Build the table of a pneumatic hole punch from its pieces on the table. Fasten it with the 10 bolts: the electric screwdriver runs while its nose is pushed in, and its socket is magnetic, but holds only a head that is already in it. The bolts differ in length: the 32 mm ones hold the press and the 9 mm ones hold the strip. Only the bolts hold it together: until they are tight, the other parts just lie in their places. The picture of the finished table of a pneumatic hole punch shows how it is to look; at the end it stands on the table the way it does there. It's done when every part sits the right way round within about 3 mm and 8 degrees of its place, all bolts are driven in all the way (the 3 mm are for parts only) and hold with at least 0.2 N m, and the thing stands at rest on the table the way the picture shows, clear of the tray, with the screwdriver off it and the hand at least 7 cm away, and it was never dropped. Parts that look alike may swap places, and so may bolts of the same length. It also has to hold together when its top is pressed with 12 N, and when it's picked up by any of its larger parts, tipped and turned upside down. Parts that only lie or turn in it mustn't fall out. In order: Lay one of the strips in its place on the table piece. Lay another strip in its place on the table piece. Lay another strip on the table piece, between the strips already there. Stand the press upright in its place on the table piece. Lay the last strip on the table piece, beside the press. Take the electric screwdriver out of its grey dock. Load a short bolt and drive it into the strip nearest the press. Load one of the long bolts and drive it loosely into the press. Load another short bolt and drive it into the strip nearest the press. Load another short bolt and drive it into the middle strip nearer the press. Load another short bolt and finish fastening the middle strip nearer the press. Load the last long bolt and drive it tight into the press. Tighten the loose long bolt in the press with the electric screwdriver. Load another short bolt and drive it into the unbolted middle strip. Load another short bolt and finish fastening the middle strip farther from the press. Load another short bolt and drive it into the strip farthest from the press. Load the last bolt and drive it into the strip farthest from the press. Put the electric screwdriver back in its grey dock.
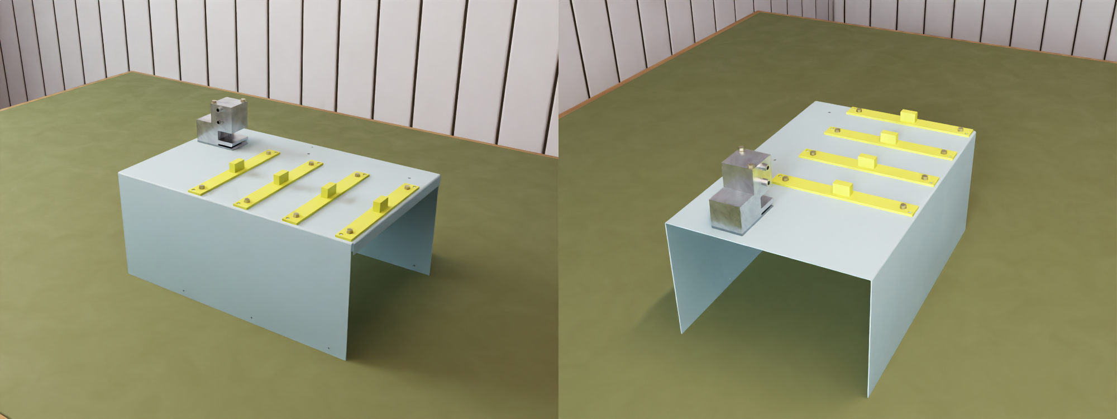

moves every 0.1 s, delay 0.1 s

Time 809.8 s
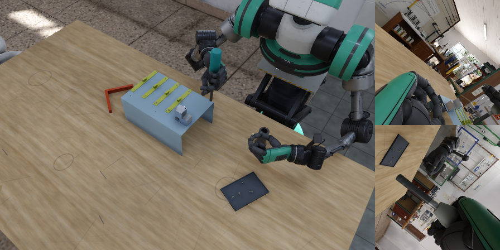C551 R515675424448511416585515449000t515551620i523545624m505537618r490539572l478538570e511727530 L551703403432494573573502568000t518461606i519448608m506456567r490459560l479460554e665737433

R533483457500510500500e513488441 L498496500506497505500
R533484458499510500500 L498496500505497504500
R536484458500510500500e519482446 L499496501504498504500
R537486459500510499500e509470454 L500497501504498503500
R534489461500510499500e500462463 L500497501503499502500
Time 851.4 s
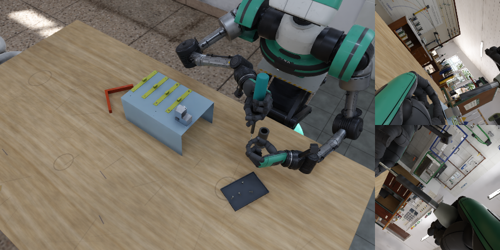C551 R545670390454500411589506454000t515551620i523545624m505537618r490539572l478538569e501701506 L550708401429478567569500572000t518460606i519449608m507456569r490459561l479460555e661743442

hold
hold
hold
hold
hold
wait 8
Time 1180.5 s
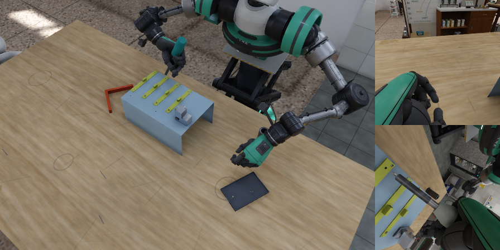C551 R488693466513539409589536528000t515552619i523544623m505536618r490539572l478537569e456701573 L540723395452583529553501585002t517466606i518440608m506457574r490460566l479461560e649705444

R500500501 L524521472490489478500
L524523470491488476500
L522523471492487477500
L519522474492488479500
L515518480494491483500
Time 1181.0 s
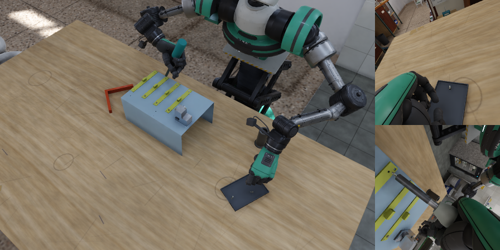C551 R488694466514539409589535529000t515552619i523544623m505536618r490539572l478537569e457702574 L553736380483598508535498594002t517466606i518440608m506457574r490460566l479461560e644704441

L511512487496494488500
L506507493497496494500
hold
hold
hold
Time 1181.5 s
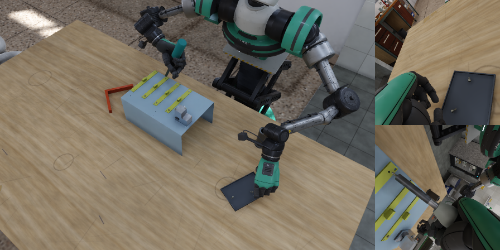C551 R488694466514539409589535529000t515552619i523544623m505536618r490539572l478537569e457702574 L558742373501600500524499597002t517466606i518440608m506457574r490460566l479461560e639705439

hold
hold
hold
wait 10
Rt514523485
R500500500
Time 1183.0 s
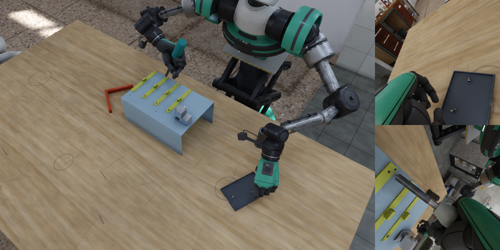C551 R488694466514539409589535529000t515552619i523543623m505536618r490539572l478537569e457702574 L558742373501600500524500597002t517466606i518440608m506457574r490460566l479461560e639705439

R500502500
R500504499
R500504500
R500503500
hold
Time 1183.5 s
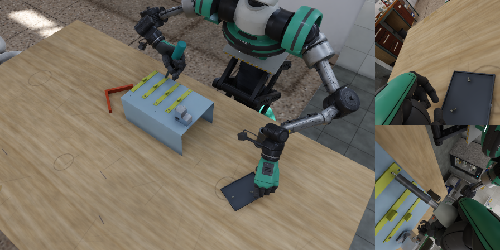C551 R488696466514539409589535529000t515552619i523543623m505536618r490539572l478537569e457703574 L558742373501600500524500597002t517466606i518440608m506457574r490460566l479461560e639705439

R500501501
R501500500
hold
R501499500
R501499500
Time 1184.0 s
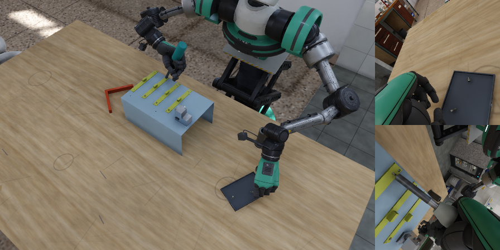C551 R488697466513540409589535529000t515552619i523543623m505536618r490539572l478537569e457703574 L558742373501600500524499597002t517466606i518440608m506457574r490460566l479461560e639705439

R502499500
R502499500
R502499499
R501498499
R498496502497500496500
R495493505494500492500
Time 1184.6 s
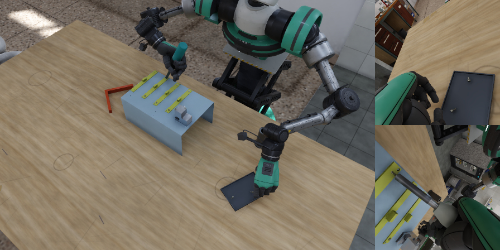C551 R489697465514540409589536529000t515552619i523543623m505536618r490539572l478537569e457703573 L558742373501600500524500597002t517466606i518440608m506457574r490460566l479461560e639705439

R492492508492500489500
R490491509491500488500
R489492509490501487500
R490493508491501488500
R490494508492501489500e508509515
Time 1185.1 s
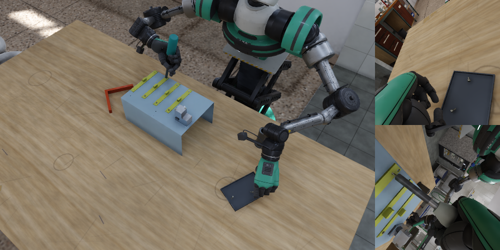C551 R485692469519524405594524525000t515552619i523543623m505536618r490539572l478537569e460707582 L558742373501600500524499597002t517466606i518440608m506457574r490460566l479461560e639705439

R490496508493500491500
R493498506496500494500
R498499503498500497500
R500499501
R500499501
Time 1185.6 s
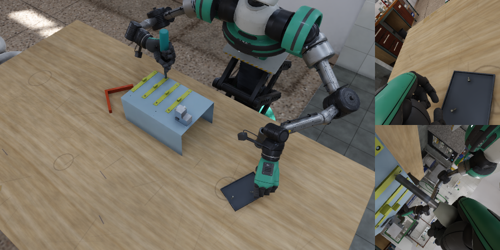C551 R481690472521510403596514523000t515552619i523543623m505536618r491539572l478537569e463711586 L558742373501600500524499597002t517466606i518440608m506457574r490460566l479461560e639705439

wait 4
R500500501
R500502501
R501503501
R501504500
R500503500i491477485
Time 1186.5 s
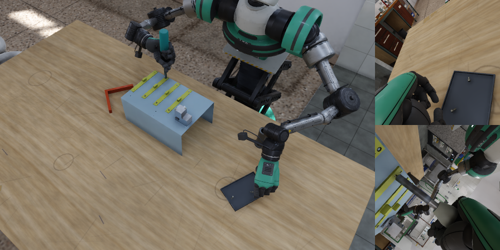C551 R481691472521510403596514522000t515552619i523543623m505536618r490539572l478537569e464711586 L558742373501600500524500597002t517466606i518440608m506457574r490460566l479461560e639705439

hold
R500502501
hold
R500503501
hold
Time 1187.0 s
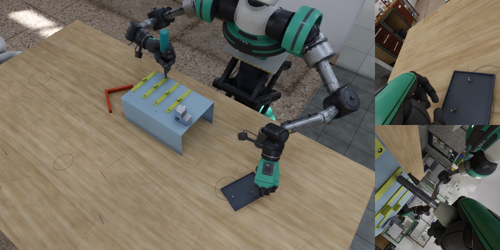C551 R481691472521511403596514523000t515552619i523544623m505536618r490539572l478537569e463711586 L558742373501600500524499597002t517466606i518440608m506457574r490460566l479461560e639705439

hold
hold
hold
R500503501500500499500
hold
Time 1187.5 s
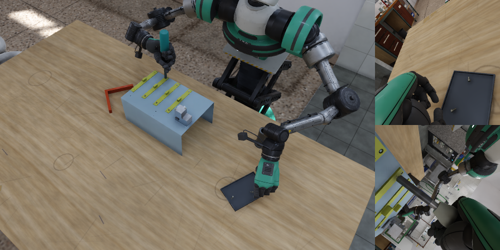C551 R481691472521511403596514523000t515552619i523544623m505536618r490539572l478537569e464711586 L558742373501600500524500597002t517466606i518440608m506457574r490460566l479461560e639705439

hold
hold
hold
R500503501
hold
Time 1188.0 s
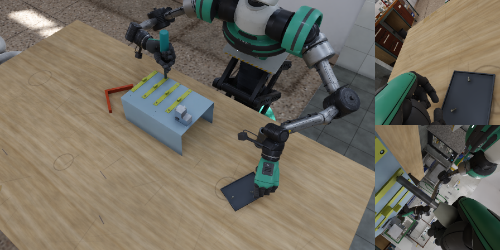C551 R481691472521511403596514523000t515552619i523544623m505536618r490539572l478537569e464711586 L558742373501600500524500597002t517466606i518440608m506457574r490460566l479461560e639705439

hold
hold
hold
hold
R500503501
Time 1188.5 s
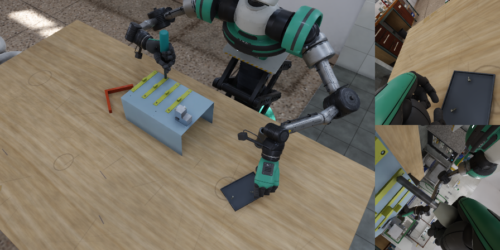C551 R481692472521511403596514523000t515552619i523544623m505536618r490539572l478537569e464711586 L558742373501600500524500597002t517466606i518440608m506457574r490460566l479461560e639705439

hold
hold
hold
hold
R500503500
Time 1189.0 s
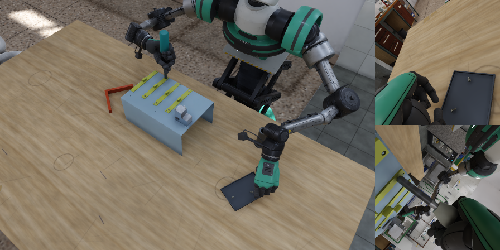C551 R481692472521511403596514523000t515552619i523544623m505536618r490539572l478537569e464711586 L558742373501600500524500597002t517466606i518440608m506457574r490460566l479461560e639705439

hold
hold
hold
hold
R500503501
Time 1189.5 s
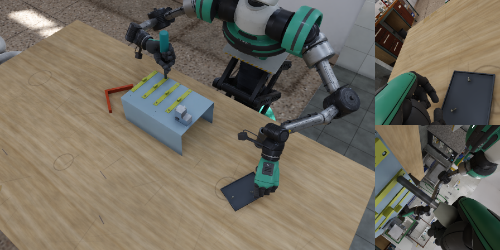C551 R481692472521511403596513523000t515552619i523544623m505536618r490539572l478537569e464711586 L558742373501600500524500597002t517466606i518440608m506457574r490460566l479461560e639705439

hold
hold
hold
hold
hold
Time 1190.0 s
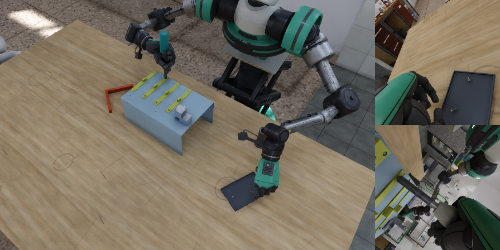C551 R481692472522511403596513523000t515552619i523544623m505536618r490539572l478537569e464711586 L558742373501600500524500597002t517466606i518440608m506457574r490460566l479461560e639705439

hold
Re554579434
R500501501
R497502500
R499498499
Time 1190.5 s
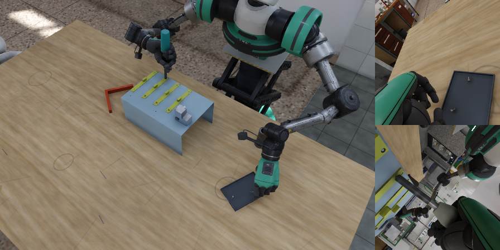C551 R481691473523509403596515525000t515552619i523544623m505536618r490539572l478537569e473727574 L558742373501600500524500597002t517466606i518440608m506457574r490460566l479461560e639705439

R500493500
R500492501
R501487501
R501488501
hold
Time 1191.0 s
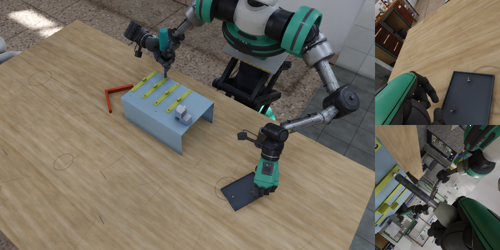C551 R481689472521510403597513523000t515552619i523544623m505536618r491539572l478537569e475730568 L558742373501600500524500597002t517466606i518440608m506457574r490460566l479461560e639705439

hold
hold
hold
hold
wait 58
L499502501
